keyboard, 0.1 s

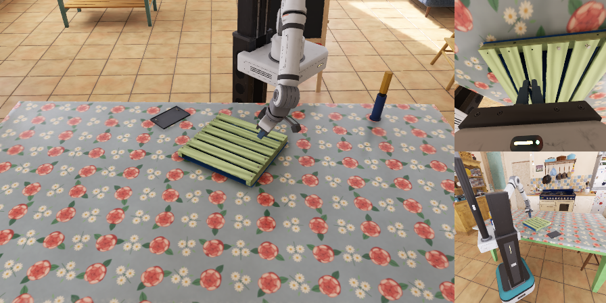R 124 818 1082, -27 91 32, -56 12 -82, 6. Base. Camera 1672, 0 64 77, 100 0 0

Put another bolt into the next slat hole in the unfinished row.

> d10 f2 s6 k2 j1 x6
